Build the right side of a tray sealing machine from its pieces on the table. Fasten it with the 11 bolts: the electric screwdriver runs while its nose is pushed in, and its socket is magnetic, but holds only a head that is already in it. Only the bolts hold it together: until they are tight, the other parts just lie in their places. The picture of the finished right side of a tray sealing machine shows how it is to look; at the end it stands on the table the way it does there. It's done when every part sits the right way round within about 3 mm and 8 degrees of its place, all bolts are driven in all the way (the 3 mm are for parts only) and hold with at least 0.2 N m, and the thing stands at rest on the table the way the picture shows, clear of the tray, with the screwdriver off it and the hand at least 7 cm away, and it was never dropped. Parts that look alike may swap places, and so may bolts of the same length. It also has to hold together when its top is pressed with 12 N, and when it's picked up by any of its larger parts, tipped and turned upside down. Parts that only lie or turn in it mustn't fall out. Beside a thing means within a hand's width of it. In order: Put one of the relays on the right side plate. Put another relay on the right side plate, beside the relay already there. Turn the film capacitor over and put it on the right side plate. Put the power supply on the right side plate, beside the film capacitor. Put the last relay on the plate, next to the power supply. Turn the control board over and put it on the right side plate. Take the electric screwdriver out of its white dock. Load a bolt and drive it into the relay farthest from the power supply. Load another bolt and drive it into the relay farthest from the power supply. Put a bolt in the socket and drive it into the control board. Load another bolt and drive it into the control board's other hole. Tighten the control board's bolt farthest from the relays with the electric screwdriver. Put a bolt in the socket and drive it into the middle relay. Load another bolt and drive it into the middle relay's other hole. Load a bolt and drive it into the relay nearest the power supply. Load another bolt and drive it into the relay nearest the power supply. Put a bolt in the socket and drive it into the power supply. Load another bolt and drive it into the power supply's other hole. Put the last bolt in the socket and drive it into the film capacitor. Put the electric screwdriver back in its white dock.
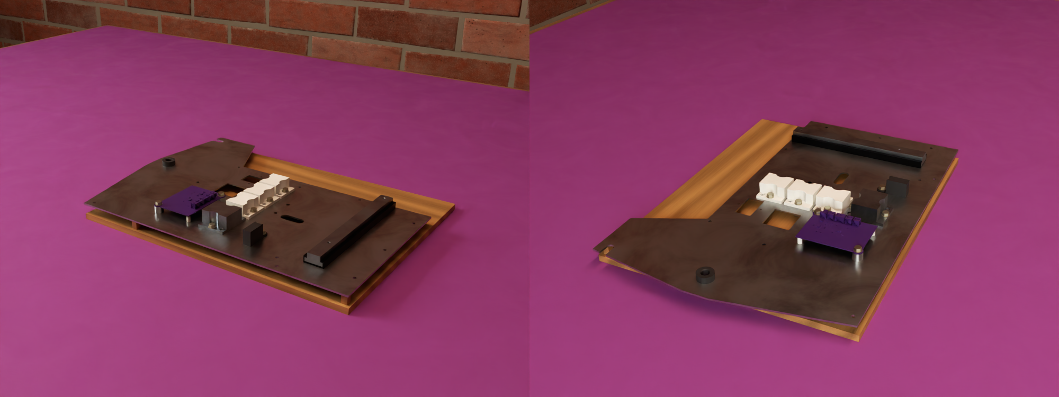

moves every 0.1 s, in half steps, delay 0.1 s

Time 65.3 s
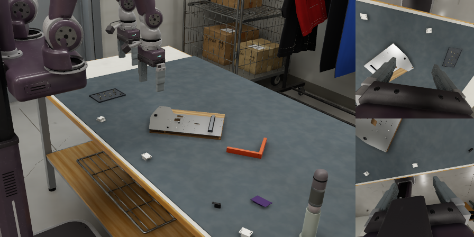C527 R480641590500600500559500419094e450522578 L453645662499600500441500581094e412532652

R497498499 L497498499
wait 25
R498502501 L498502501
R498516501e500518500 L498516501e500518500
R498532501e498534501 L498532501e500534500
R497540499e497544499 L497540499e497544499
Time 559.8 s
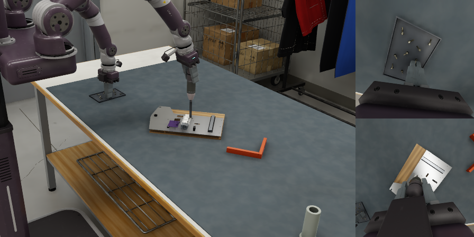C527 R518664663524596516555500417039e462561625 L421711719496600495579500439002e396593699

R500506500
R502508499
hold
hold
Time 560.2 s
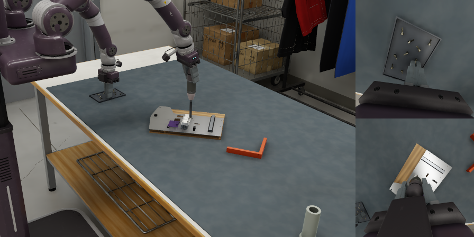C527 R518664664524596516555500417039e463562625 L421711719496600495579500439002e396593699

R498506496
R497508495
R496508495
R494508496
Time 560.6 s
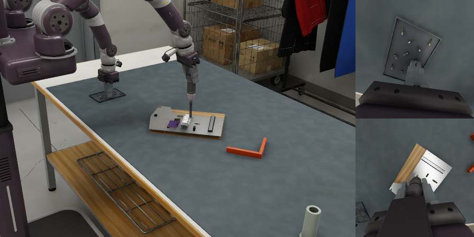C527 R518664663524596517555500417039e463562625 L421711719496600495579500439002e396593699

hold
hold
R497508499
hold
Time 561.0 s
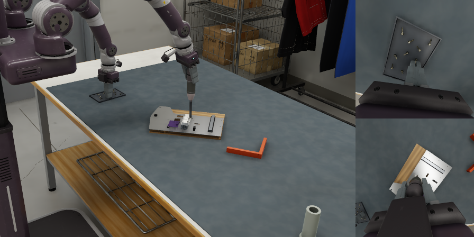C527 R518664663525595517555500417039e462561625 L421711719496600495579500439002e396593699

R498508501
R500508500
R500508500
R502508499
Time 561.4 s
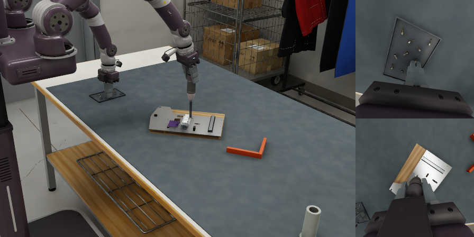C527 R518664664524596516555500417039e462562625 L421711719496600495579500439002e396593699

hold
R500508496
R497508495
R496508495
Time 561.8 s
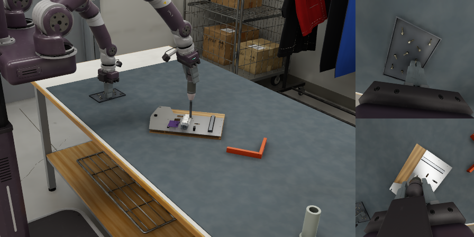C527 R518664663524596516555501417039e463562625 L421711719496600495579500439002e396593699

R496508495
R494508496
hold
hold
